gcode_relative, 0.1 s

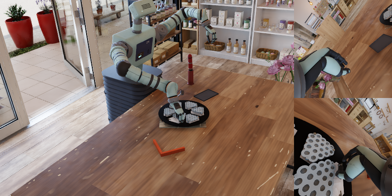R 611 -329 38, -3 4 -100, 84 -54 -4, 7, tips 15 25 90, 15 54 91, 5 36 62. L 469 332 295, 0 0 -100, -98 18 0, 10, tips 13 -27 105, 18 -51 105, 3 -50 105. Base. Camera 1396 -1573 1007, -55 68 -48, 80 60 -7

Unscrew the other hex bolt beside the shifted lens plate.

T1 G91 G1 X-0.5 Y0.9 Z0.2 A0.0 B-0.1 C-5.2 S7.8
T2 G91 G1 X0.0 Y0.0 Z0.0 A0.0 B0.0 C0.0 S10.2
